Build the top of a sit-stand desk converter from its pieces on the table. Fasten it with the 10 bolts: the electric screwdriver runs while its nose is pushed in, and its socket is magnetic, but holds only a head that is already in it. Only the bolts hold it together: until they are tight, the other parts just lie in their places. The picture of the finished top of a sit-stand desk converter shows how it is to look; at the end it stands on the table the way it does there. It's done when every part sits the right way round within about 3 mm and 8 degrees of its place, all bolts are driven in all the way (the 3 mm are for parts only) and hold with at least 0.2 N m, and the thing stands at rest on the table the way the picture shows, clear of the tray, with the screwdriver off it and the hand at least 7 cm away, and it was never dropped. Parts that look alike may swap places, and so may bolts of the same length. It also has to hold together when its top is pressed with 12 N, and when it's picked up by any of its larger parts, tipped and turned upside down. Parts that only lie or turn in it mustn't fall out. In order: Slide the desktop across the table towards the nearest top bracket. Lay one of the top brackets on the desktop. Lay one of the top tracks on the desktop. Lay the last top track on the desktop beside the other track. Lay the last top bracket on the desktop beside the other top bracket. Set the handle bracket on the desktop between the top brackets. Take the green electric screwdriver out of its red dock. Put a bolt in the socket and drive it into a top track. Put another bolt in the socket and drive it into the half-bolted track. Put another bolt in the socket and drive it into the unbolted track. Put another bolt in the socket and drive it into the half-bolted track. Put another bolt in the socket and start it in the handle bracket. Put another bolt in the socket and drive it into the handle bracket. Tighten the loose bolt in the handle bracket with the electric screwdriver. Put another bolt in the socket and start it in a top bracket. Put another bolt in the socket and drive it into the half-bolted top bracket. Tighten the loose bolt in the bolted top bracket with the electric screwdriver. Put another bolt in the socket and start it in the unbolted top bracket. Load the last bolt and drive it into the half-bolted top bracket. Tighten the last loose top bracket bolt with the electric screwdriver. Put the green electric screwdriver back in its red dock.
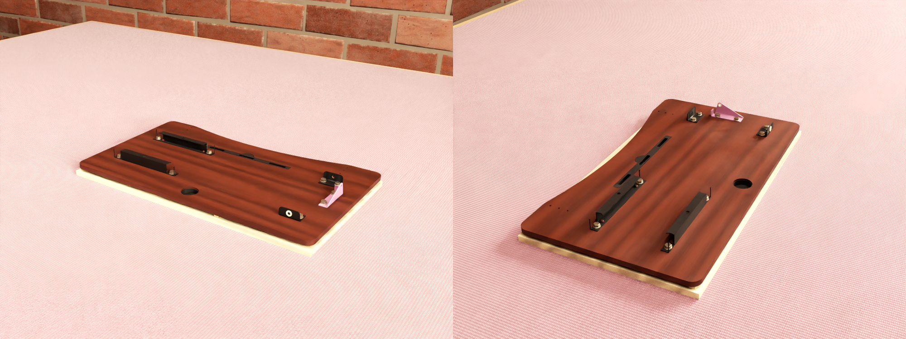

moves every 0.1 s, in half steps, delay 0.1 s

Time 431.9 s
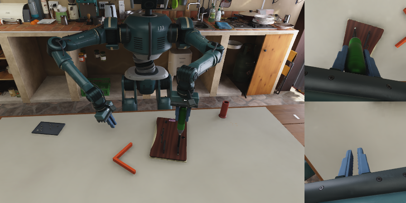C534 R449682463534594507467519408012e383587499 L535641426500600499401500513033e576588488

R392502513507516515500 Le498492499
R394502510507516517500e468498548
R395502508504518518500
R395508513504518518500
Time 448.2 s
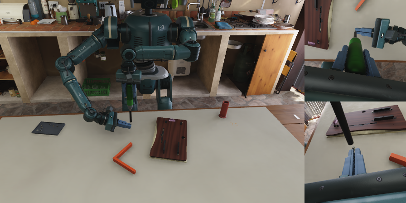C534 R475682462591540507508500400002e387615505 L475634463500600500401500512033e547584485

R500498500 L500510500
L502508501
L502506501
L500504500
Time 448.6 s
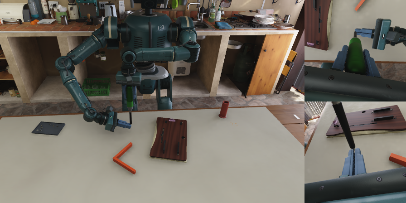C534 R475682462591540507508500400002e386615505 L475637463500600500401500512033e547586485

hold
L500496500
hold
hold
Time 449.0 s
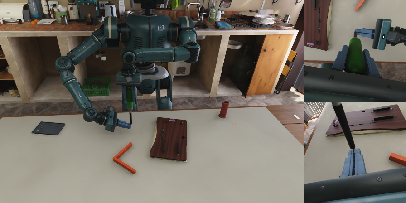C534 R475682462591540507508500400002e387615505 L475637463500600500401500512033e547586485

hold
hold
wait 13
L500500500500488500500
L501500498500472500500
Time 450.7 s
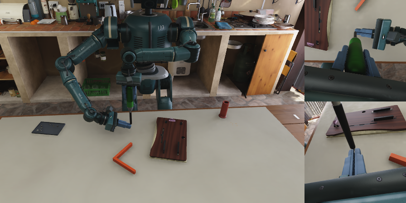C534 R475682462591540507508500400002e386615505 L475637463500600500400500509033e547586485

L500500500500464500500
L500500500500462500500
L499498502500462500500
L497500500500462500500
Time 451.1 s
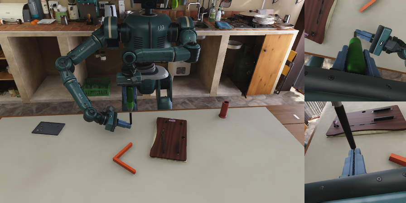C534 R475682462591540508508500400001e386615505 L475637462500600500401500485033e547586485

L497500500500462500500
L498500499500462500500
L500500497500462500500
L501502498500462500500
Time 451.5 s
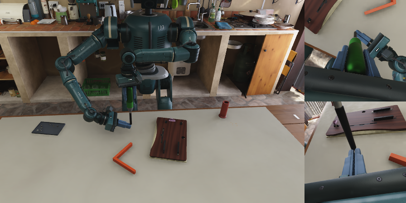C534 R475682462591540507508500400002e386615505 L475638462501600500411500455033e546586485

L503500500500460500500
L503500502500462500500
L502500501500462500500
L499500502500462500500
